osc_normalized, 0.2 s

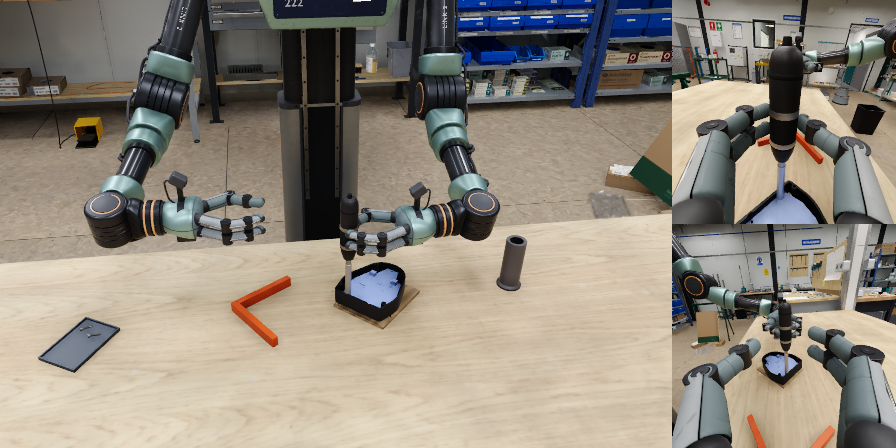R 496 -178 222, 4 100 0, 100 -4 -1, 52, tips 0 -35 145, 12 34 147, -12 34 147. L 503 -16 174, 9 -100 -1, -100 -9 2, 25, tips 0 21 145, 12 -21 146, -12 -21 146. Base. Camera 1354 -165 720, -84 12 -52, 14 99 0

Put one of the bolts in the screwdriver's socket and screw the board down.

[0.000, 0.000, 0.000, 0.000, 0.000, 0.000, 0.17, 0.000, 0.000, 0.000, 0.000, 0.000, 0.000, 0.000, 0.000, 0.000, -0.009, 0.000, 0.003, 0.000, -0.013, 0.000, 0.85, 0.000, 0.000, 0.000, 0.000, 0.000, 0.000, 0.000, 0.000, 0.000, 0.000, 0.000, 0.000]
